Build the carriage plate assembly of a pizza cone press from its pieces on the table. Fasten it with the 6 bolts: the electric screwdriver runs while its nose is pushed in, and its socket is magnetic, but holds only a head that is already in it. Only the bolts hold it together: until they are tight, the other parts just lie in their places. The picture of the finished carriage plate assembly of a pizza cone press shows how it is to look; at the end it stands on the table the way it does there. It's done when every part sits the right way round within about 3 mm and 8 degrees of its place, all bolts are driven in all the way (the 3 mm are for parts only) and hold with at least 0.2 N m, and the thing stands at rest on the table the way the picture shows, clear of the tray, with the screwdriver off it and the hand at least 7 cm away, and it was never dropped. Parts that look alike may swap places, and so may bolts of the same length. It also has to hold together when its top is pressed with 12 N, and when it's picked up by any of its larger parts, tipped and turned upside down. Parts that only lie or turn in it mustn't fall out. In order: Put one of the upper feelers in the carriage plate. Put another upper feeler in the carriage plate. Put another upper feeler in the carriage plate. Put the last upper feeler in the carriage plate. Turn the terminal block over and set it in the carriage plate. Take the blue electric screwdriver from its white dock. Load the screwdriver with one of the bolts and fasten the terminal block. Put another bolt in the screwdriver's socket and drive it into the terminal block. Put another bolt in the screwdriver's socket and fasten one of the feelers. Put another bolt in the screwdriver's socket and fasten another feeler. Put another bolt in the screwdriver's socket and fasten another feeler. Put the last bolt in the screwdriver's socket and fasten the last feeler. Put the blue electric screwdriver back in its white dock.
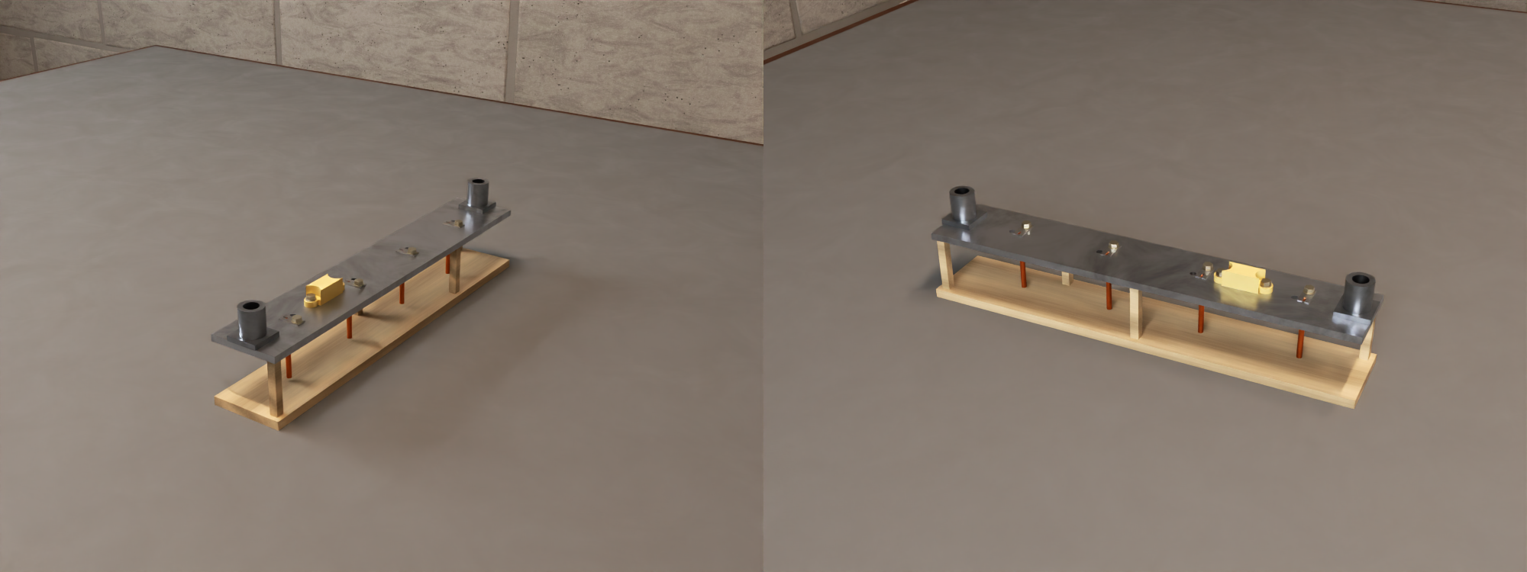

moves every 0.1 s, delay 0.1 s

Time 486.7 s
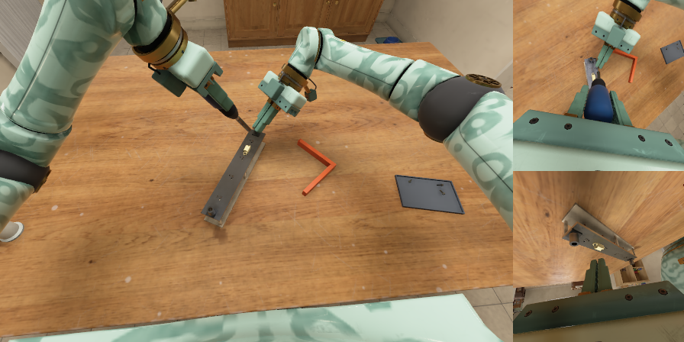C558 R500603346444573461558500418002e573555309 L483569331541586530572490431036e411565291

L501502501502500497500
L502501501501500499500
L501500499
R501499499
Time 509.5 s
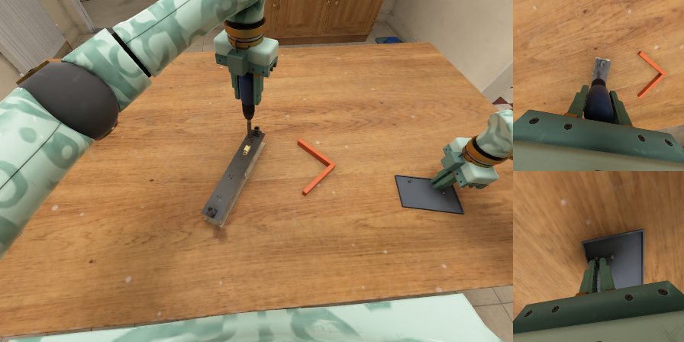C558 R621629320502600500489500401003e635543255 L496583349500600502591500459036e444545301

hold
hold
hold
hold
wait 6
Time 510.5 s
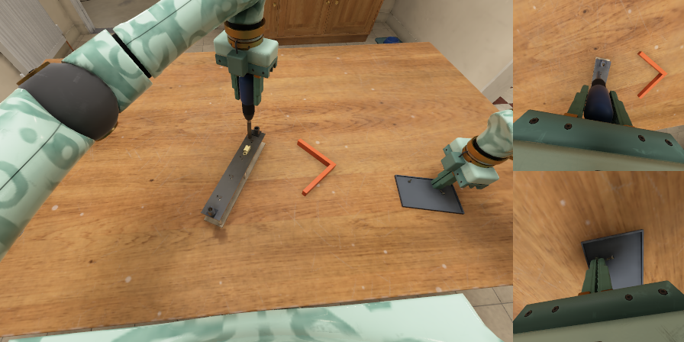C558 R621629320502600500489500401002e635543255 L496583349500600502591500459036e444545301

hold
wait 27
L500500499e502504500
hold
hold
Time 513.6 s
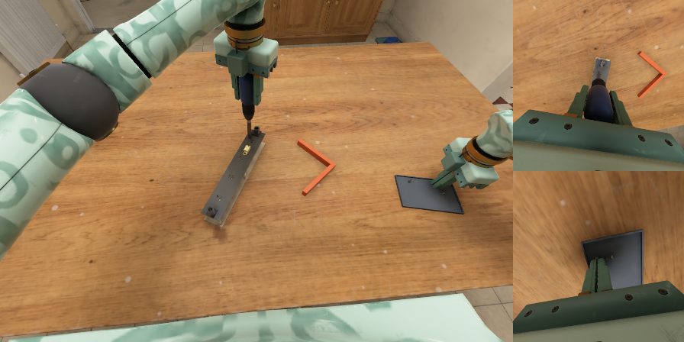C558 R621629320502600500489500401002e635543255 L496583349500600502591500459036e444546301

L500500500
hold
L500501499
hold
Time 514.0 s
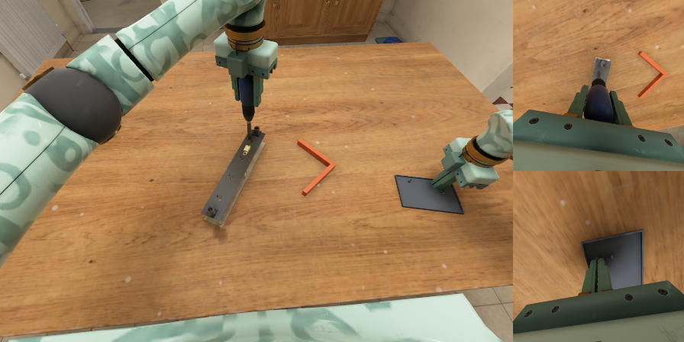C558 R621629320502600500489500401002e635543255 L496584349500600502591500459036e444547301

L500500500
L500500500
hold
hold
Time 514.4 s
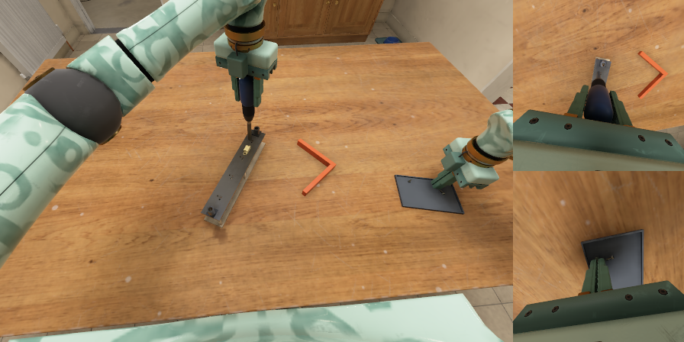C558 R621629320502600500489500401002e635543255 L496584349500600502591500459036e444547301

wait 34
R500499500 L500501500
R500495500500499501500 L500503500
R496490501500495502500 L500504500
R490486501501491502500 L500505499
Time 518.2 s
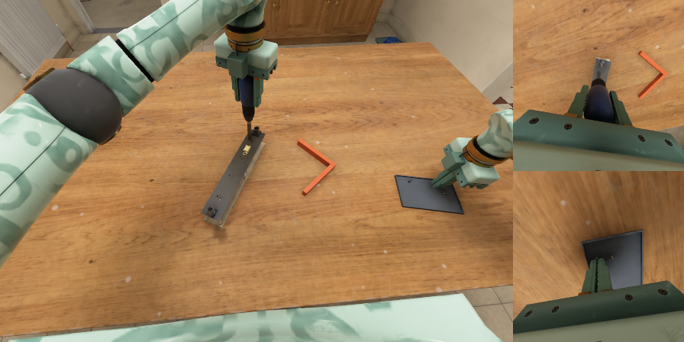C558 R621629320501600500490500400002e635543255 L496584349500600501591500459036e444547301

R480486502503485503500 L500505500
R470488502504478505500
R461491503504474506500 L500504500
R455494504505473506500
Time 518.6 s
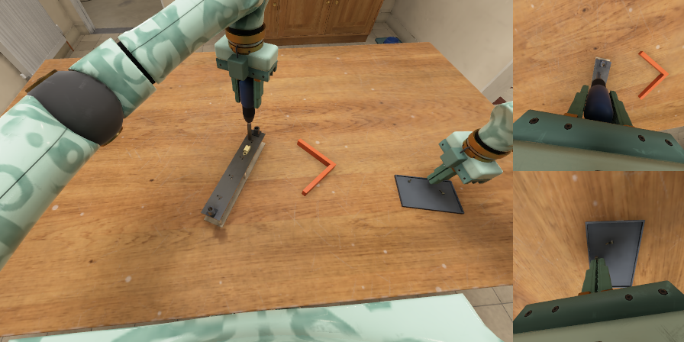C558 R613623321496600503512503401002e636542254 L496585349500600502591501459036e445548301

R452496505507472506500
R452496505508472506500
R452496504508472506500e496501513
R452496504509472505500
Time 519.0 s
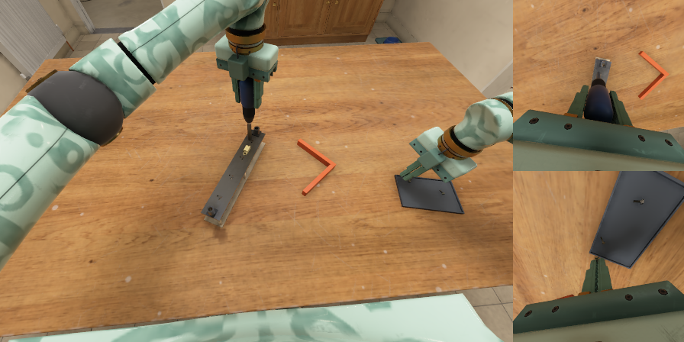C558 R594621322486599508549515414002e635543257 L496585349500600502591501459036e445548301

R451495505510472505500 L500504500
R451496503510473505500
R451496503511473504500 L500504500500500500500
R451496504512473504500
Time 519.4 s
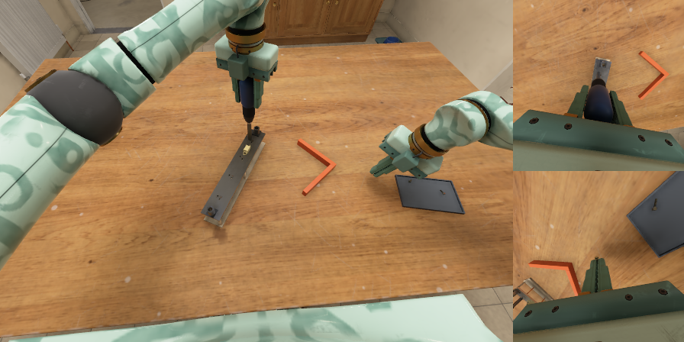C558 R573619324475596513577529443002e632544264 L496585349500600502591501459036e445547301

R451496504513474503500
R451495503514474503500
R451494503514475503500e486505522
R451494504514475503500
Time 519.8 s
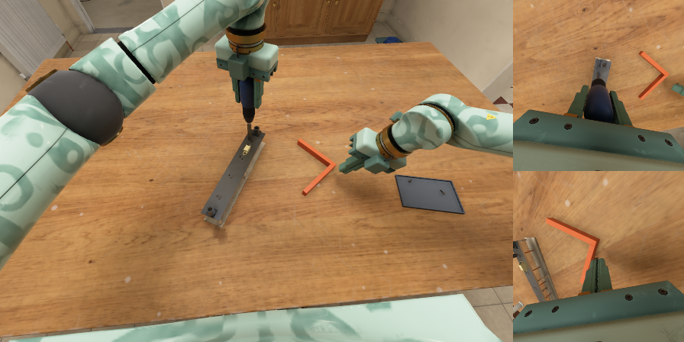C558 R552617325464591519591539484002e628548272 L496585349500600501591501459036e445547301

R452495504516475502500
R452496504517475502500 L499504500
R452495504517476501500
R452495504517477501500
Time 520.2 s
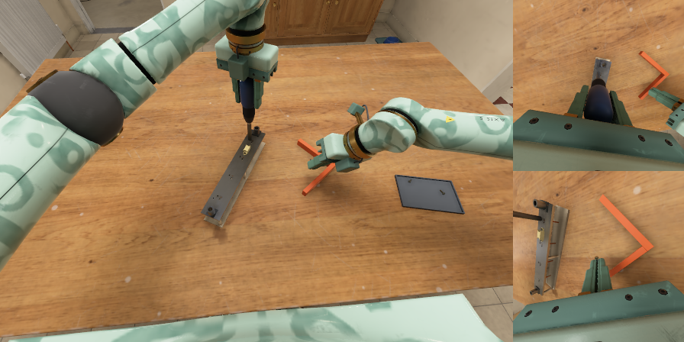C558 R532616326454585523588540526002e620551282 L496585349500600501591501459036e445548301

R452495504518477501500e475504523
R452494504519477501500 L500504500
R452494504520478500500
R452496503520479500500
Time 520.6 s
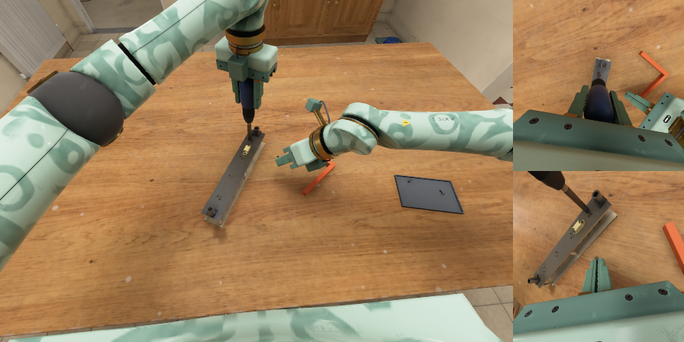C558 R512614328444578527572529564002e609554293 L496586350500600501591500459036e445548301

R455497503519480500500
R460498503518483499500e472503516
R470501503514487499500
R481505502509492500500
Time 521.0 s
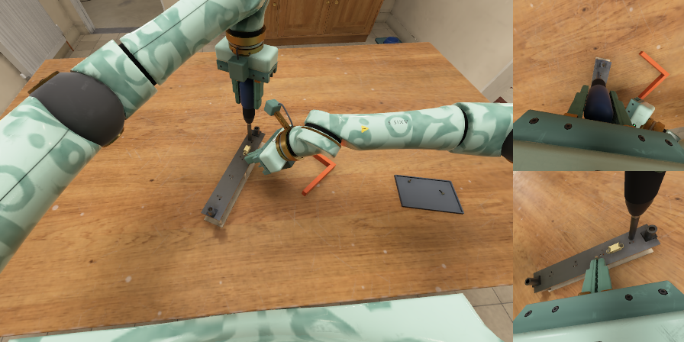C558 R493613329436571530549507587002e597556300 L496586350500600501591500459036e445548301

R490508501505496500500
R497510501
R499508501 L500504499
R500505501
